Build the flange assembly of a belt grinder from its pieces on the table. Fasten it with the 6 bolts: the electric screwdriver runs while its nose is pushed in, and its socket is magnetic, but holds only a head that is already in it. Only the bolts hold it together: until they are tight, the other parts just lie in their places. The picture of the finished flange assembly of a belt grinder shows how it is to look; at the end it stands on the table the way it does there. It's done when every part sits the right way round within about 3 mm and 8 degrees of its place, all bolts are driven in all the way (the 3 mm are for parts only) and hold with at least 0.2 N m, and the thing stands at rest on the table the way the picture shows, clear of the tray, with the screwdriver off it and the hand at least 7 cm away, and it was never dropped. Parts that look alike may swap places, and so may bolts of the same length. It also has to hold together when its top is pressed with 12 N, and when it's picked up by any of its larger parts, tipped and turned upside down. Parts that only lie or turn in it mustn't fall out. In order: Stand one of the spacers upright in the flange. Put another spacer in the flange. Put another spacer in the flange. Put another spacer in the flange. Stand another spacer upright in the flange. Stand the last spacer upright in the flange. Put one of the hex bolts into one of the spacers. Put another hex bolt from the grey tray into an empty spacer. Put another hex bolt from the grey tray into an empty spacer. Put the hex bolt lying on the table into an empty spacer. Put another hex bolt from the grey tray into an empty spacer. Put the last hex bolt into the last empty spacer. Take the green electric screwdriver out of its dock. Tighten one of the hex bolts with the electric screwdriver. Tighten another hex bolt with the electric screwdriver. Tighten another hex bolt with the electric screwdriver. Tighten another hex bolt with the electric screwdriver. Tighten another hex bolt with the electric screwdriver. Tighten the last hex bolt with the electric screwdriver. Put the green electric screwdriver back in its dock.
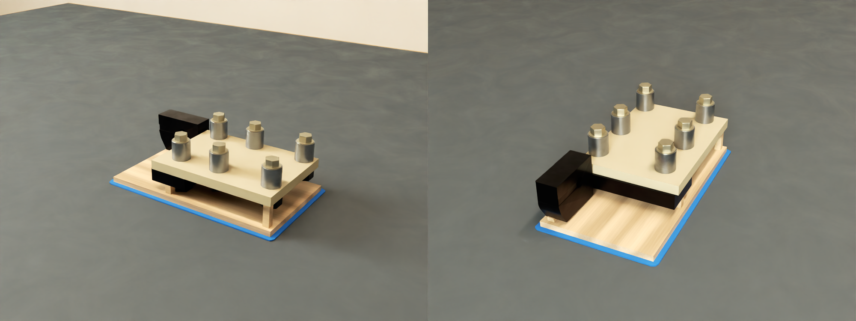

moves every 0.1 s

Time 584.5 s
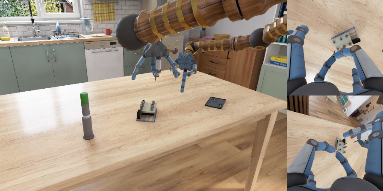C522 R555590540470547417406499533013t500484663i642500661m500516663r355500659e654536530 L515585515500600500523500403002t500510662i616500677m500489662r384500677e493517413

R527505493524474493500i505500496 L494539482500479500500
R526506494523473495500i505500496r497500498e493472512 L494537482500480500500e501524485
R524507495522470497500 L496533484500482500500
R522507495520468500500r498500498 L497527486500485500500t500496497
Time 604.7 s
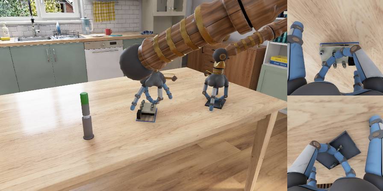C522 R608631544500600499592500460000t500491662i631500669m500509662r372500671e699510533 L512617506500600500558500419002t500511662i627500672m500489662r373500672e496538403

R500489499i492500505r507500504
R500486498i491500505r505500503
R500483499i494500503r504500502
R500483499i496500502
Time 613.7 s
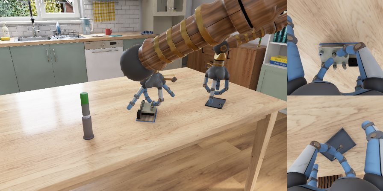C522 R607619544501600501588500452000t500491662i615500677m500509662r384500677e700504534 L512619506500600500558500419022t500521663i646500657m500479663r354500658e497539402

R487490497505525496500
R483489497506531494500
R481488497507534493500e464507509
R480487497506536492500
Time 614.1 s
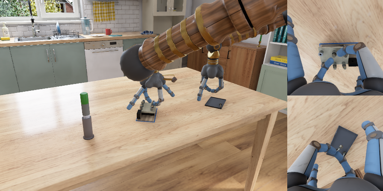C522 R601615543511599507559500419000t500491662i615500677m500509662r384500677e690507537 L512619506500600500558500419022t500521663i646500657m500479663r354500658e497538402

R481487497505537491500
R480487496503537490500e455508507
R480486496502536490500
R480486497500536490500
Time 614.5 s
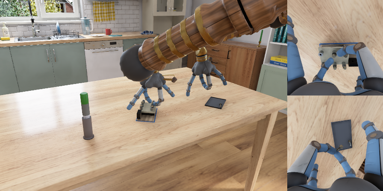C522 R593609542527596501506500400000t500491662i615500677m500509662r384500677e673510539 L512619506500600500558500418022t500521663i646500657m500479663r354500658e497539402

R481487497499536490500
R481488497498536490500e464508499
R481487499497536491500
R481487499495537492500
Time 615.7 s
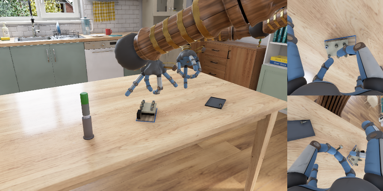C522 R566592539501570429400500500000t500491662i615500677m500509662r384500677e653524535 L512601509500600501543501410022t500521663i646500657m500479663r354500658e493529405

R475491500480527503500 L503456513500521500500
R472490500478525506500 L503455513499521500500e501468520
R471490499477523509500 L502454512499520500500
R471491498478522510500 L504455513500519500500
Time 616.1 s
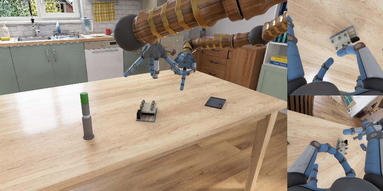C522 R552587540467543416407500536000t500491662i615500677m500509662r384500677e652534530 L513581515500600500512500401022t500521663i646500657m500479663r354500658e492516412

R471492497479523512500 L508460515500518500500
R473491498480522514500e506536478 L515472519500513500500e515478525
R475491498482521514500 L522484523500506500500
R475493493488516511500 L526494524500502500500
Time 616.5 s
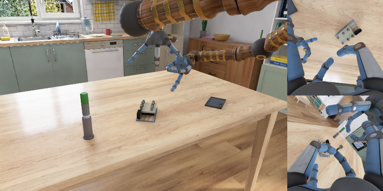C522 R539583540437510423423501564000t500491662i615500677m500509662r384500677e655549521 L519569524500600500492500400022t500521663i646500657m500479663r354500658e497507422

R475496486493510508500 L526498523
R480498484 L520499518
R486500485e494504495 L514499512
R493499490 L507499506
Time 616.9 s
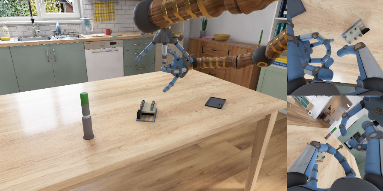C522 R530582535430500429429500570000t500491662i615500677m500509662r384500677e655556516 L528569533500600499492499400022t500521663i646500657m500479663r354500658e506506431

hold
hold
R500499498500501500500
hold
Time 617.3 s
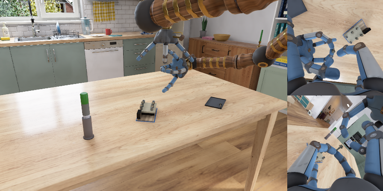C522 R530582534430500429429500570000t500491662i615500677m500509662r384500677e655556516 L529569534500600500492500400022t500521663i646500657m500479663r354500658e507506431

hold
hold
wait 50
L501500498
L502503499
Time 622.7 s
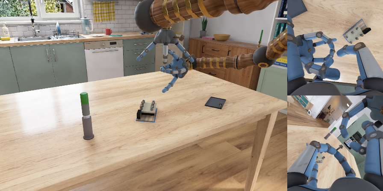C522 R530582534429500429429500571000t500491662i615500677m500509662r384500677e656557515 L529569534500600500492500400022t500521663i646500657m500479663r354500658e507506431

L502507500
L503510500e506502504
L503512500
L501511499
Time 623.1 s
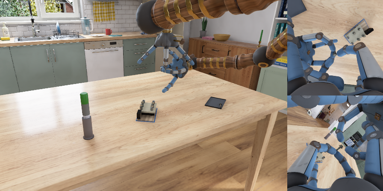C522 R530582534429500429429500571000t500491662i615500677m500509662r384500677e656556515 L530574534500600500492500400022t500521663i646500657m500479663r354500658e508507432

L500508498
L500504498
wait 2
Lt500498500m500502500
Lt500495500m500505500
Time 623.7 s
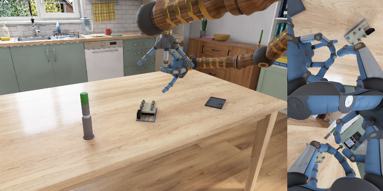C522 R530582534429500429429500571000t500491662i615500677m500509662r384500677e656556515 L530576534500600500492500400022t500520663i646500657m500479663r354500658e508508431

hold
Lt500495500m500505500
Lt500495500m500505500
Lt500495500m500505500
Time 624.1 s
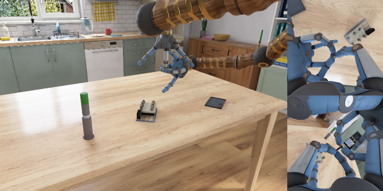C522 R530582534429500429429500571000t500491662i615500677m500509662r384500677e656556515 L530576534500600500492500400010t500514663i646500657m500485663r354500658e508508431

Lt500499500m500501500
Lt500499498i498500502m500503497r502500501
Lt500498497i493500506m500505495r505500505
Lr508500506
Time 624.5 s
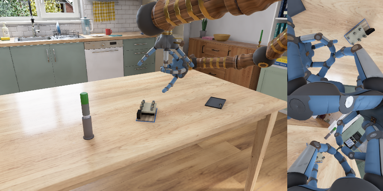C522 R530582534429500429429500571000t500491662i615500677m499509662r384500677e655556515 L530576534500600500492500400006t500513662i644500659m500487662r356500659e508508431

Lt500497498i492500506m500504498r508500506
Li493500506r508500506
Lt500498499i492500506r508500505
Li493500505r507500505
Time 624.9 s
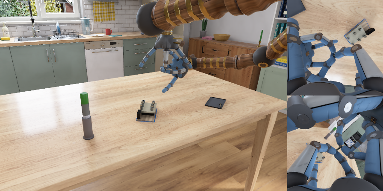C522 R530582534429500429429500571000t500491662i615500677m499509662r384500677e655556515 L530576534500600500492500400005t500512661i636500666m500488661r365500666e508508432

Li498500502r507500505
Li498500501
Rm501494496
Li499500500
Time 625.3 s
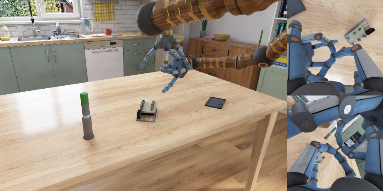C522 R530582534429500429429500571000t500491662i615500677m499509662r384500677e655556515 L530576534500600500492500400005t500512662i631500669m500488661r372500671e508508431

Li498500501
Li497500502r501500500
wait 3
Li499500500
Rm502494495 Lm501502499
hold
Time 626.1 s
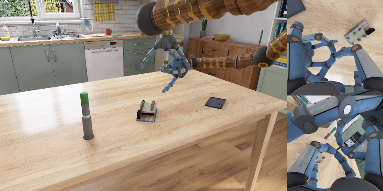C522 R530582534429500429429500571000t500491662i615500677m500508662r384500677e655556515 L530576534500600500492500400005t500512661i627500671m500488661r373500671e508508431

hold
hold
Rm501494495
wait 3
Lm500502499
hold
hold
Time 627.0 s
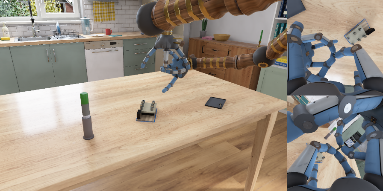C522 R530582534429500429429500571000t500491662i615500677m500509662r384500677e655556515 L530576534500600500492500400005t500512662i627500671m500488662r373500671e508508431

hold
hold
Rm500494495
hold
Lt500498499
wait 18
Rt500502498m500496497
R500500499t500501500m500499500 L501498499
R501502499t500499500m500501500 L501496499
R501506499t500498500m500502500 L500492498
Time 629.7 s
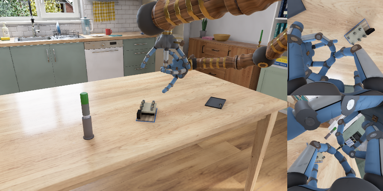C522 R530583534429500429429500571000t500490663i615500677m500509663r384500677e655556515 L530575535500600500492500400005t500512662i627500671m500488662r373500671e508508432

R503507501t500497499m500503499 L499488497m500503498
R508504506t500497500i502500499m500504500r498500499 L497484495
R515501511501499500500t500492500i514500493m500509500r485500492 L493485490m500503498
R522500515502497498500i517500491m500508501r483500491 L485490483e485497489
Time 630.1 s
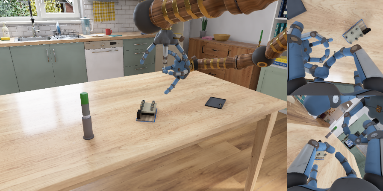C522 R535585539430501429429500570011t500484662i622500674m500515662r377500674e655556516 L528570532500600500492500400002t500511661i627500671m500489661r373500671e506506430

R526500512505493495500t500494500i521500488r483500490e497479517 L477498477500502499500t500499500
R527501502511487491500i515500490m500503501r485500489 L471505474500505499500t500498499i498500501m500503498r502500501
R527502493516482488500i513500491r487500490 L470514476500508500500t500497499i495500503m500504498r505500503
R527504487520479487500i509500493r490500492 L473525484499514500500i493500504r507500504
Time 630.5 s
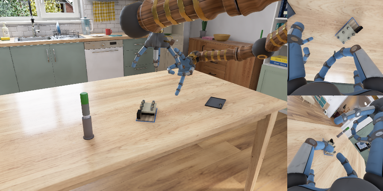C522 R547587539447523418416500554019t500480662i642500661m500519663r359500661e656547523 L516574522500600501482501402001t500510661i624500673m500490661r376500673e496509420

R527504485522478488500i506500495e497466521 L478534491499519500500i492500504r507500504
R528504484523477489500r497500498 L481538495500521500500t500497498i494500503m500505497r506500503
R528504484523476491500 L481538497500521500500i495500502r505500502
R527505484523474493500i503500497r499500499 L481537497500521500500e504511500
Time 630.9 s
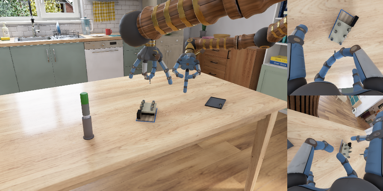C522 R560591533480556420403499523019t500480662i643500660m500519663r354500658e660535530 L507591521501600499452500412000t500509661i617500676m500490662r383500676e495515417

R525505485522473495500e495473513 L482534496501520501500
R524506487521471498500 L484531496501517501500
R523507488519468500500 L488525496501514500500
R521509489516466502500e489482507 L492518497501510500500
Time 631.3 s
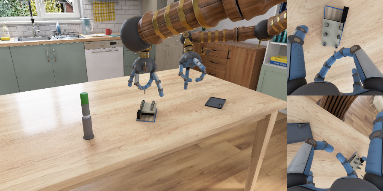C522 R572595529512578439402499479020t500480662i644500660m500519663r354500657e660525535 L501604520501600499432500427000t500509661i616500677m500490662r384500677e496519416

R520509490513464503500 L495509499501506501500
R519510492511463504500e491486505 L499503499
R518510493510463505500
R518510494508463506500
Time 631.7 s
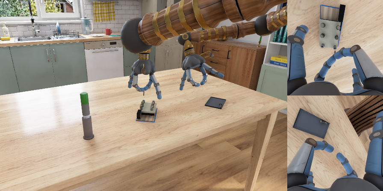C522 R581601527533588465428499431020t500480662i644500660m500519663r354500657e659519537 L500606520500600500429500429000t500509661i616500677m500490662r384500677e497520416

R518511494507463507500e504490503
R518511494506464507500
R519510494505464508500
R520511494503463509500e521492502
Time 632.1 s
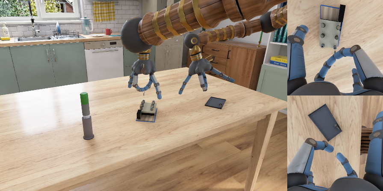C522 R589606526533594492476500403020t500480662i644500660m500519663r354500657e665515538 L500606520500600500429500429000t500509661i616500677m500490662r384500677e497520416

R520510494501463509500 Lm499506496
R520509494500464509500
R520510494499464510500e534490498
R521510494498464510500
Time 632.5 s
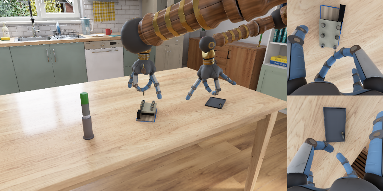C522 R597611525520598506532500405020t500480662i644500660m500519663r354500657e679511538 L500606520500600500429500429000t500510661i616500677m500490662r384500677e497520416

R520510495496464509500
R520511496495464508500
R519511496494465508500
R517509497494469506500
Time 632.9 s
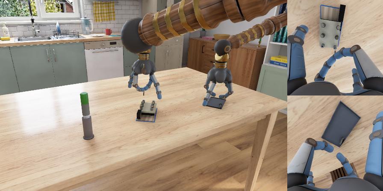C522 R605616523504600505577500436020t500480662i644500660m500519663r354500657e695506536 L500606520500600500429500429000t500510661i616500677m500490662r384500677e497520416

R514507498495475504500
R510504498496483503500
R506502498497490502500
hold
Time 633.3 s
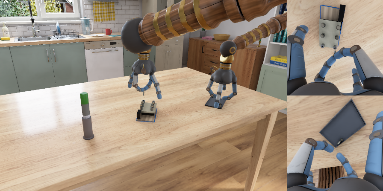C522 R609619523500600500590500456020t500480662i644500660m500519663r354500657e701502534 L500606520500600500429500429000t500510661i616500677m500490662r384500677e497520416

R501500499499499500500
R500499500500500500500
hold
Lm500506496
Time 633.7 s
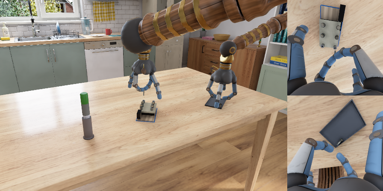C522 R609619523500600500590500456020t500480662i644500660m500519663r354500657e702502534 L500606520500600500429500429000t500510661i616500677m500490662r384500677e497520416

hold
hold
hold
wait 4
Lt500497499
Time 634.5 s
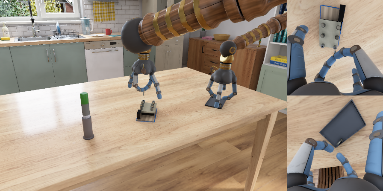C522 R609619523500600500590500456020t500480662i644500660m500519663r354500657e702502534 L500606520500600500429500429000t500510661i616500677m500490662r384500677e497520416

hold
hold
Lt500497498
Lm500507495
hold
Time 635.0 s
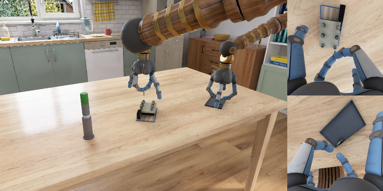C522 R609619523500600500590500456020t500480662i644500660m500519663r354500657e702502534 L500606520500600500429500429000t500509662i616500677m500490662r384500677e497520416

hold
hold
Lm499507495
hold
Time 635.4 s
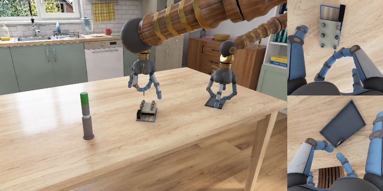C522 R609619523500600500590500456020t500480662i644500660m500519663r354500657e702502534 L500606520500600500429500429000t500509662i616500677m500490662r384500677e497520416

hold
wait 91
Lm499507494
hold
hold
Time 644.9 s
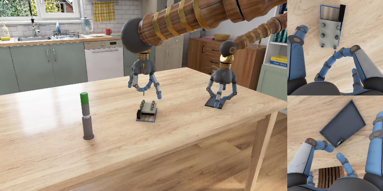C522 R609619523500600500590500456020t500480662i644500660m500519663r354500657e702502534 L500606520500600500429500429000t500509662i616500677m500490662r384500677e497520416

hold
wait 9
L500501499
L500506499501500499500
L500510500
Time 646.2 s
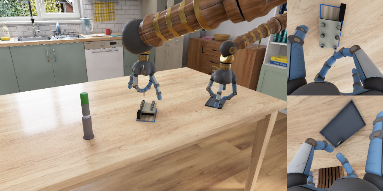C522 R609619523500600500590500456020t500480662i644500660m500519663r354500657e702502534 L500608520501600500429501429000t500509662i616500677m500490662r384500677e497521416

L499511500501500499500
L500510500501500499500
L500509498
L500506498
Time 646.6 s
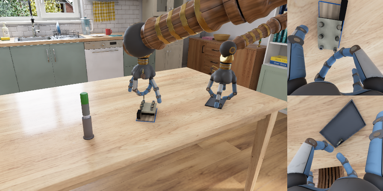C522 R609619523500600500590500456020t500480662i644500660m500519663r354500657e702502534 L500612521502600501429502429000t500509662i616500677m500490662r384500677e499524416

L500503499
hold
hold
L500499498
hold
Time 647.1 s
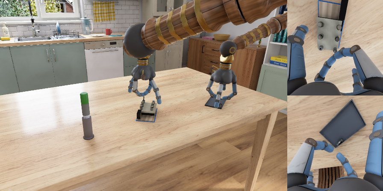C522 R609619523500600500590500456020t500480662i644500660m500519663r354500657e702502534 L500613521502600501429502429000t500509662i616500677m500490662r384500677e499524416

L501500498
Lm500507494
L501499499
L500499500
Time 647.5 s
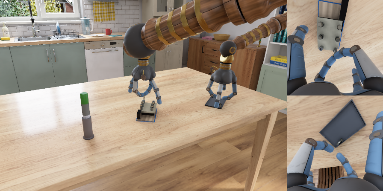C522 R609619523500600500590500456020t500480662i644500660m500519663r354500657e702502534 L500613521502600501429502429000t500509662i616500677m500490662r384500677e499524416

hold
L499499499
R500501499
R502506500500501500500 L500499498
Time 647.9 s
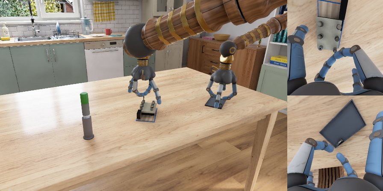C522 R609619523500600500590500455020t500480662i644500660m500519663r354500657e702502534 L500613521502600501429502429000t500509662i616500677m500490662r384500677e499524417

R503511501500502500500 L500499497
R504515502500503500500
R503517502500503500500 L501499498
R502516501 L502500498
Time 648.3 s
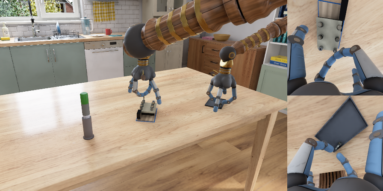C522 R611626525500600499588499452020t500480662i644500660m500519663r354500657e702506533 L500613521502600501429502429000t500509662i616500677m500490662r384500677e499524416

R500512499
R500510499 L500499499
R499509500 L499499500
R497506501
